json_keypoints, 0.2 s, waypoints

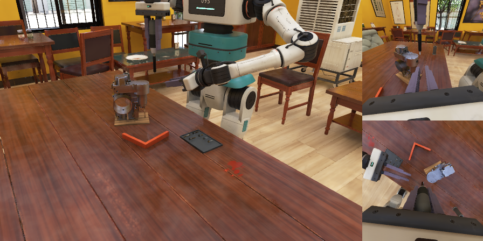R 441 -29 324, 1 1 -100, 28 -96 0, 30. L 431 55 187, -2 -94 -33, -99 -4 15, 17. Base. Camera 1214 818 553, -67 -60 -44, -67 74 1
{"right": {"points": [438.7, -29.9, 444.1, 433.6, -4.7, 324.2, 447.5, -53.1, 324.0]}, "left": {"points": [432.9, 167.8, 226.9, 412.6, 53.9, 189.7, 449.5, 55.3, 184.1]}, "base": [0.0, 0.0, 0.000]}

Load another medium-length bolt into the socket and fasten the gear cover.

{"right": {"points": [449.9, -58.4, 433.5, 446.6, -48.7, 313.6, 454.9, -67.0, 313.5]}, "left": {"points": [435.3, 186.0, 224.6, 411.5, 79.4, 171.0, 449.5, 84.7, 158.8]}, "base": [0.0, -0.1, 0.000]}
